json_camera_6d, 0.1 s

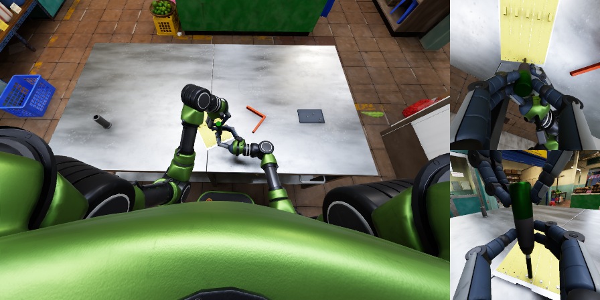R -24 -91 778, -73 -64 23, 68 -69 25, 23, tips 0 -20 144, 12 20 146, -12 20 146. L -28 -118 725, 1 36 93, 89 -43 16, 18, tips 0 17 144, 12 -16 145, -12 -20 145. Base. Camera 1576, 0 -36 -93
{"right": {"position": [-0.024, -0.091, 0.778], "rotation": [0.002, -0.337, -0.941, 0.679, -0.691, 0.249], "gripper": 0.023, "thumb": [0.000, -0.020, 0.144], "index": [0.012, 0.020, 0.146], "middle": [-0.012, 0.020, 0.146]}, "left": {"position": [-0.028, -0.118, 0.725], "rotation": [-0.460, -0.828, 0.322, 0.888, -0.431, 0.160], "gripper": 0.018, "thumb": [0.000, 0.017, 0.144], "index": [0.012, -0.016, 0.145], "middle": [-0.012, -0.020, 0.145]}, "base": [0.000, 0.000, 0.000]}

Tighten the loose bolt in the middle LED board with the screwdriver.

{"right": {"position": [-0.024, -0.091, 0.778], "rotation": [0.002, -0.338, -0.941, 0.680, -0.690, 0.249], "gripper": 0.008, "thumb": [0.000, -0.003, 0.138], "index": [0.012, 0.005, 0.140], "middle": [-0.012, 0.004, 0.140]}, "left": {"position": [-0.028, -0.119, 0.723], "rotation": [-0.460, -0.828, 0.321, 0.888, -0.431, 0.160], "gripper": 0.004, "thumb": [0.000, -0.008, 0.132], "index": [0.012, 0.002, 0.138], "middle": [-0.012, 0.007, 0.132]}, "base": [0.000, 0.000, 0.000]}
